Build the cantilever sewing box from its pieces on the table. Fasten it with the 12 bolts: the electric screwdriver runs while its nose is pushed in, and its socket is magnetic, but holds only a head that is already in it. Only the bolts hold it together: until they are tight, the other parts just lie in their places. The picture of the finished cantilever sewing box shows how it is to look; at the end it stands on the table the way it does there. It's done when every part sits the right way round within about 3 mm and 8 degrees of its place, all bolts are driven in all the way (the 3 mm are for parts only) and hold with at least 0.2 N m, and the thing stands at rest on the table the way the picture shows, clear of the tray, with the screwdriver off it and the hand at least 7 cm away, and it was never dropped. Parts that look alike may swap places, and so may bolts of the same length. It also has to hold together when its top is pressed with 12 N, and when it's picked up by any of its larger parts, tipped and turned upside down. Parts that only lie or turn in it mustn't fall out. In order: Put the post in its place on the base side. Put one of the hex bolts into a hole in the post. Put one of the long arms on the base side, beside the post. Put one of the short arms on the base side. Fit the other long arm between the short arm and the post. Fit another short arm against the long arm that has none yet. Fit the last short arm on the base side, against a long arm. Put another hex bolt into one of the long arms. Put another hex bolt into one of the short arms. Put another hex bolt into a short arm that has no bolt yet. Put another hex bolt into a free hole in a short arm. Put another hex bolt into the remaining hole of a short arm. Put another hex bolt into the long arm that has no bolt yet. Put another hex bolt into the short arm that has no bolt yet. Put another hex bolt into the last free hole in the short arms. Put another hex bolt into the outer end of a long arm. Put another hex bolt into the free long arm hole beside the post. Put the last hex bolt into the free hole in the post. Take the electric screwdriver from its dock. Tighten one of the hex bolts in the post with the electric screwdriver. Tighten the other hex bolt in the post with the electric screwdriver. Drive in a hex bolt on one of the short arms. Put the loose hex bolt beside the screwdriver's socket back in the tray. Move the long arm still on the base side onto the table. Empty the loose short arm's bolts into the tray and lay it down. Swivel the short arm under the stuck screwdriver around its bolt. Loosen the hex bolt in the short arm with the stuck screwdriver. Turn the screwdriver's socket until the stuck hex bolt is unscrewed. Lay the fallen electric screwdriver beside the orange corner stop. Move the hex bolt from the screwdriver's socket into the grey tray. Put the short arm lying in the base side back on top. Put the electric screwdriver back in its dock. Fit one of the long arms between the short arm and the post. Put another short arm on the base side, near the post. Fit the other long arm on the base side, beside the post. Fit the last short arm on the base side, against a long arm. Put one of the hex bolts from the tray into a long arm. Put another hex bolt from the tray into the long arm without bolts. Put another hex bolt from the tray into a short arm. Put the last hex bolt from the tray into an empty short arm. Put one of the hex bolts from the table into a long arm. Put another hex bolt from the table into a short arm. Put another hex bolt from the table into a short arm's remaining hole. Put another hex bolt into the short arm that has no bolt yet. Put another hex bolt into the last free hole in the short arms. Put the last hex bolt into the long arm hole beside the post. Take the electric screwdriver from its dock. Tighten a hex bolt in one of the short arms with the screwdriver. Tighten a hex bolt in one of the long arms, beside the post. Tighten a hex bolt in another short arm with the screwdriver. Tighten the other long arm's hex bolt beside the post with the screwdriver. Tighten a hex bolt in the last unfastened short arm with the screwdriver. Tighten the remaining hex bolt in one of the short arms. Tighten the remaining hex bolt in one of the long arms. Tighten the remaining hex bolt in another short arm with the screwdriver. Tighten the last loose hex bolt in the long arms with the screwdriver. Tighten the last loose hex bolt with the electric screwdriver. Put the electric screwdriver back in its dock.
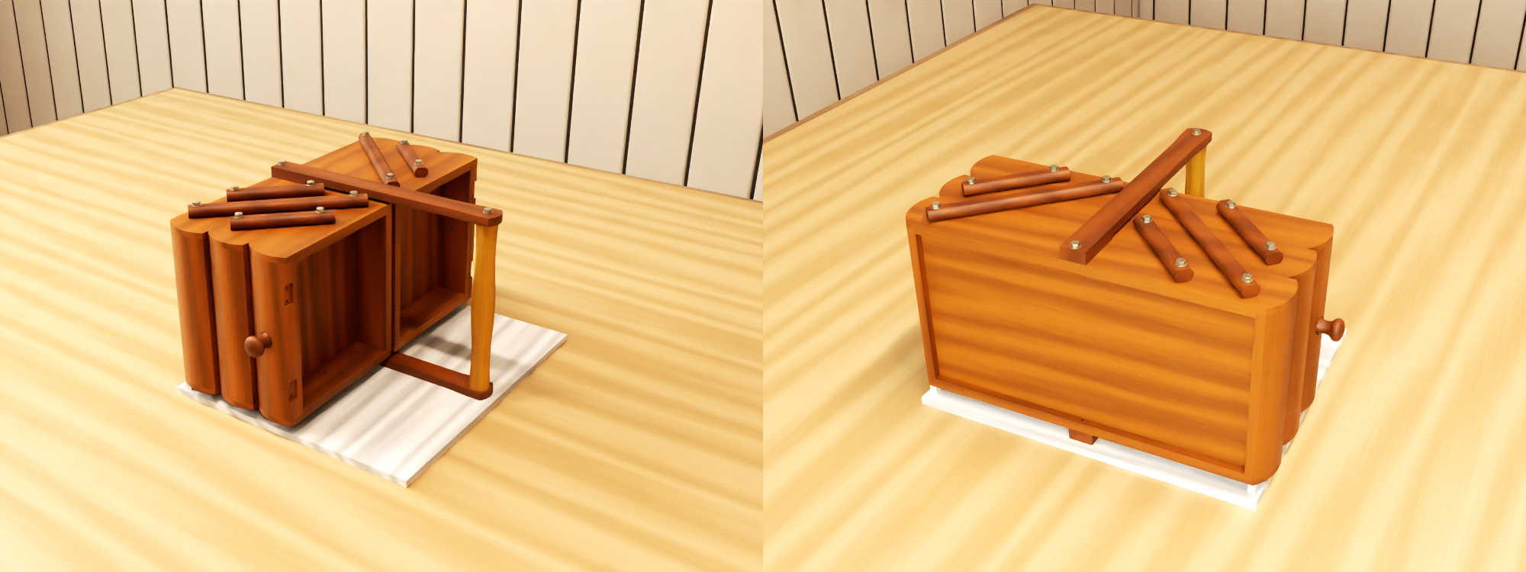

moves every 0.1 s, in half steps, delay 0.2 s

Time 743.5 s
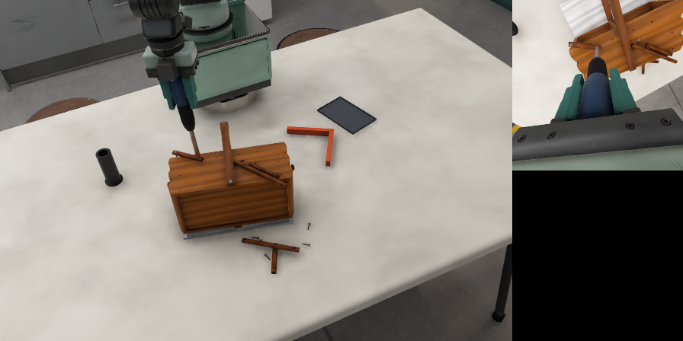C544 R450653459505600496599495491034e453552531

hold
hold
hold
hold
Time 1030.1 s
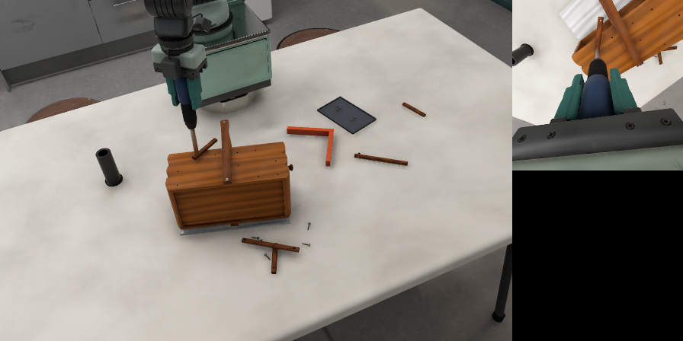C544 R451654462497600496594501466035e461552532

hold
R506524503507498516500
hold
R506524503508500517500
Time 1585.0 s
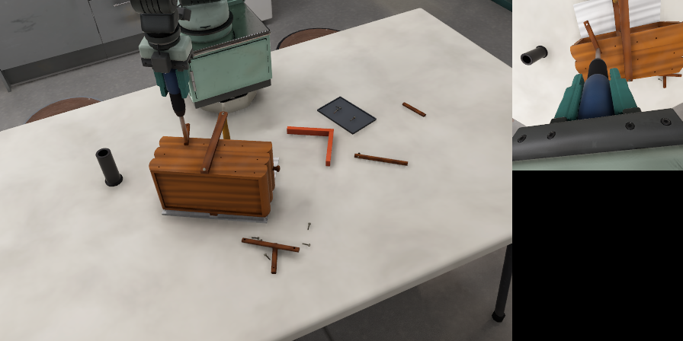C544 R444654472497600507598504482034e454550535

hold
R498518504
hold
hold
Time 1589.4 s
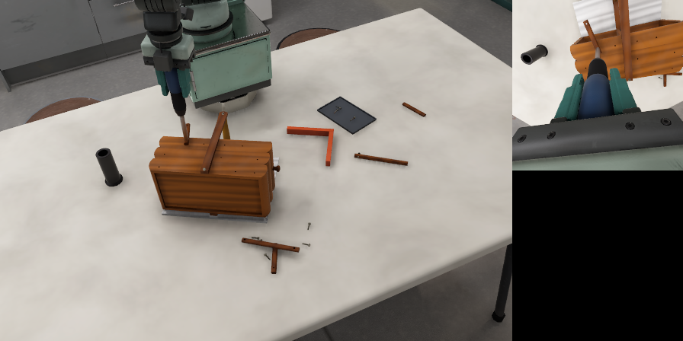C544 R444654472495600505598505482034e454549536

hold
hold
R500516503
hold
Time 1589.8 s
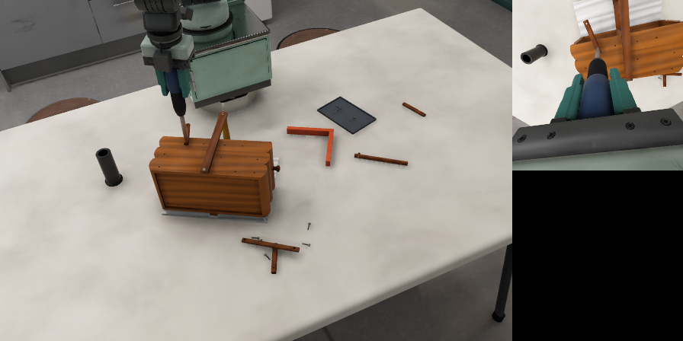C544 R444654472495600505598505482034e454550536

hold
hold
hold
hold
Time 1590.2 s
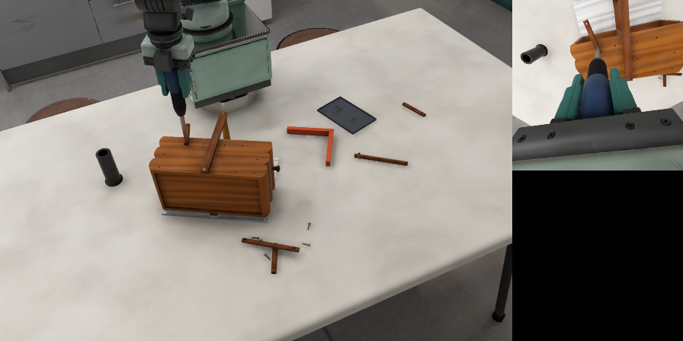C544 R444654472495600505598505482034e454549537

hold
hold
R500516503495500510500
hold
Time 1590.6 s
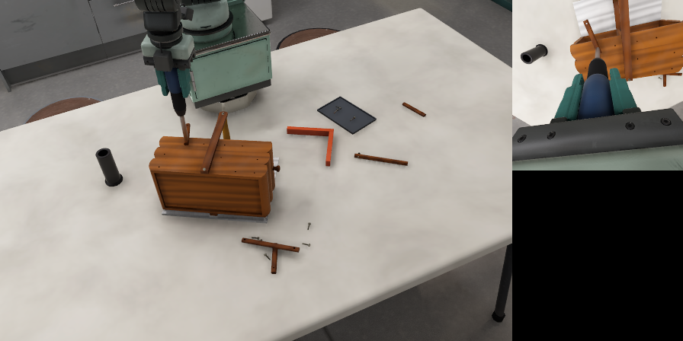C544 R444654472495600505598505482034e454549537

hold
hold
hold
hold
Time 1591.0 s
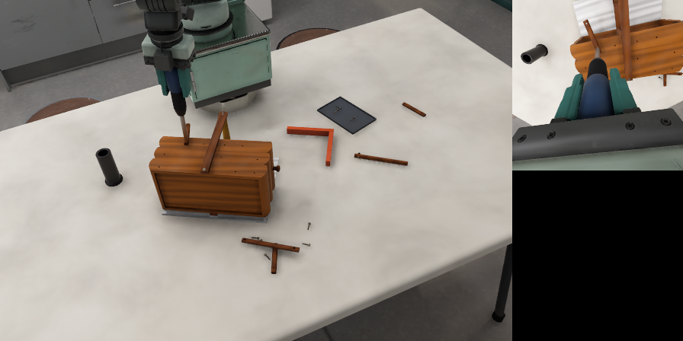C544 R445654472495600504598506482034e454549537

hold
hold
hold
hold
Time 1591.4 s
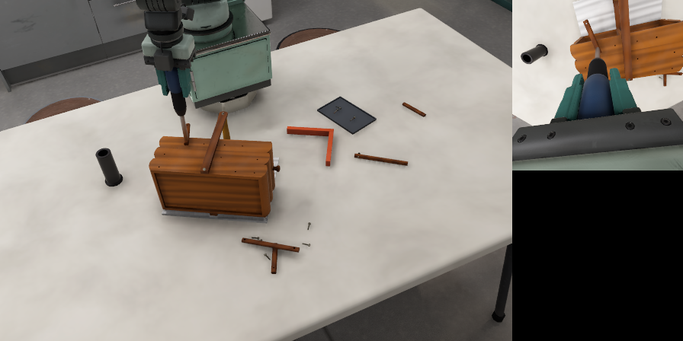C544 R445654472495600504598506482034e454549537

hold
hold
hold
hold
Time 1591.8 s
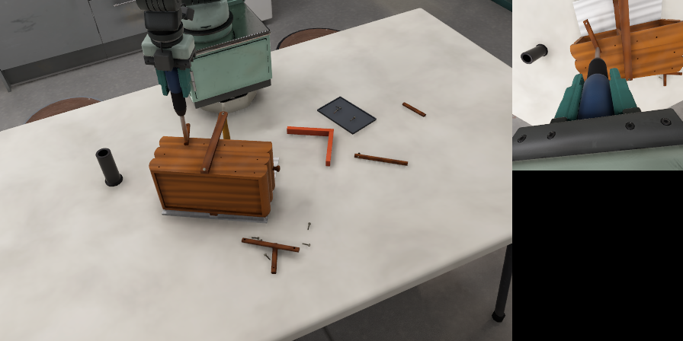C544 R445654472495600504598506482034e454549537

hold
R500516503
hold
hold
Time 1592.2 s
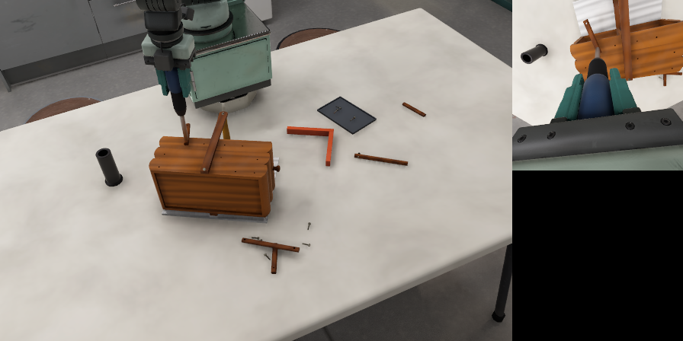C544 R445654472495600504598506482034e454549537

hold
hold
R500516503494498508500
hold
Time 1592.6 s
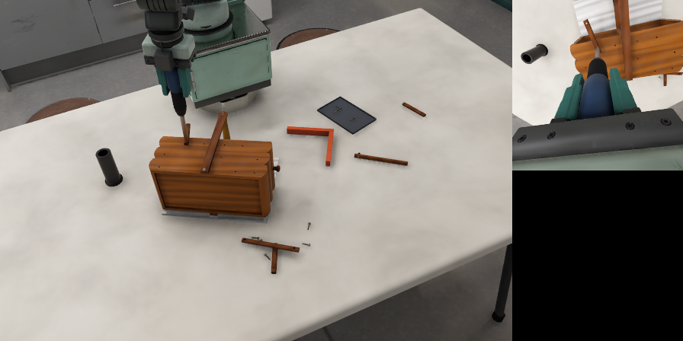C544 R445654472495600504598506482034e454549537

hold
hold
hold
hold
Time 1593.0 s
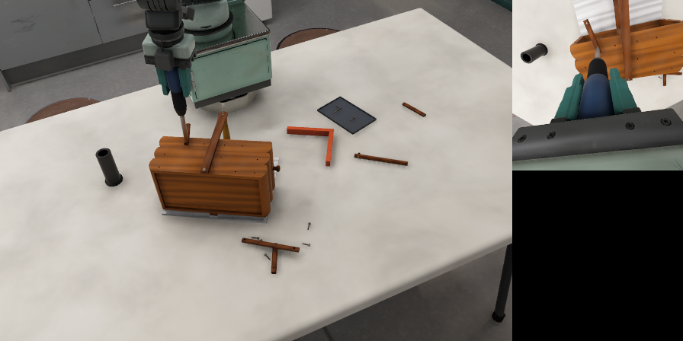C544 R445654472495600503598506483034e454549538

hold
hold
hold
hold
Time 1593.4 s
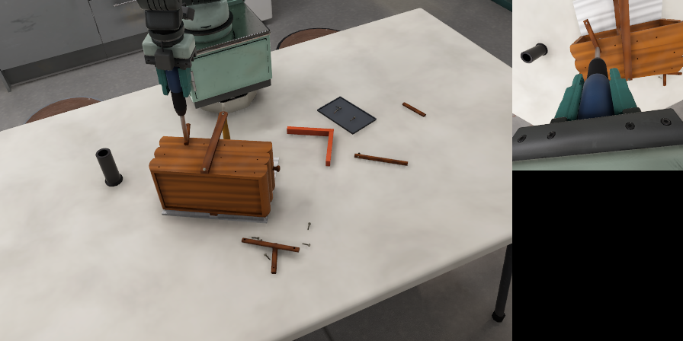C544 R445654472495600503598506483034e454549538

hold
hold
hold
R500516503
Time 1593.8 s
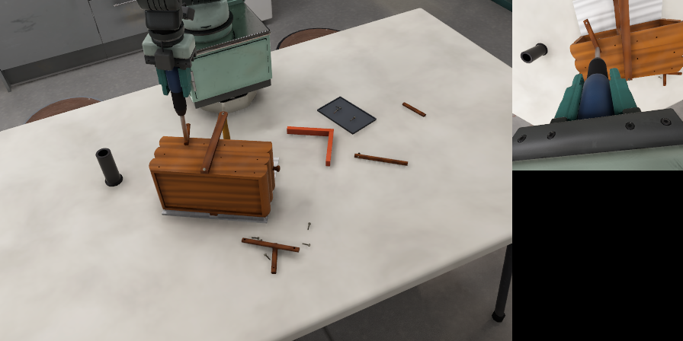C544 R445654472495600503598506482034e454549538

hold
hold
hold
hold
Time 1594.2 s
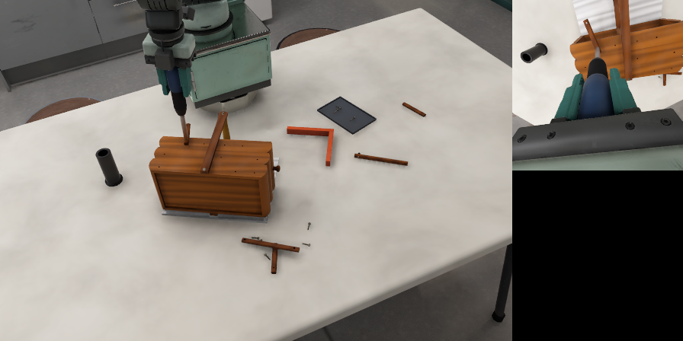C544 R445654472494600503598506482034e454549538

hold
R500516503496500507500
hold
hold
